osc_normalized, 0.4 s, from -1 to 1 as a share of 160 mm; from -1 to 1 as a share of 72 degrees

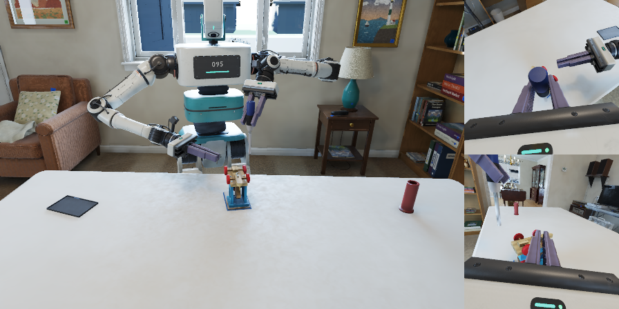R 484 -84 171, 65 74 -15, 75 -66 -3, 6. L 449 51 283, 52 -48 -71, -68 -74 0, 30. Base. Camera 1511 -280 642, -89 22 -40, 24 97 0

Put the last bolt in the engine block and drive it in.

[0.000, 0.114, -0.020, -0.002, -0.007, 0.007, 1.00, 0.000, 0.000, 0.000, 0.000, 0.000, 0.000, 1.00, 0.000, 0.000, 0.000]
